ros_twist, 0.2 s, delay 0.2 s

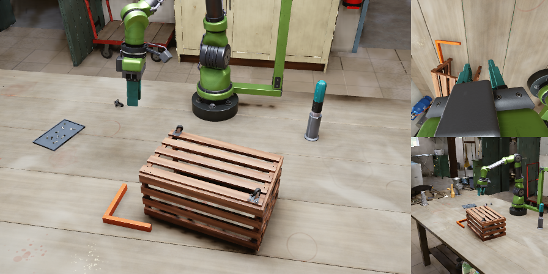R 313 -183 221, 19 -7 -98, -97 -16 -18, 40. Camera 1207 175 805, -78 -14 -61, -16 99 -1

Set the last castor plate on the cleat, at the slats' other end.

twist: {linear: {x: -0.172, y: -0.131, z: -0.069}, angular: {x: 0.21, y: 0.06, z: -0.31}}
gripper: {position: 0.040}
